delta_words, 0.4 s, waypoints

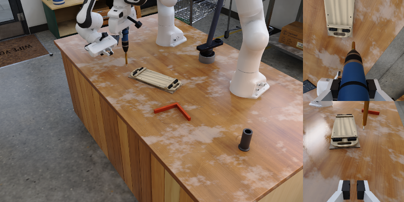R -265 827 1569, 71 39 -59, -64 0 -77, 10. L -155 642 1438, 0 100 -1, -50 -1 -86, 37. Camera 917, -1 60 80, 100 2 0

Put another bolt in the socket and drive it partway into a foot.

R left 16 down 7 away 101 tipaway 11 ccw 9 tipleft 16 open 1 L right 45 down 34 near 13 ccw 3 tipright 1 close 37
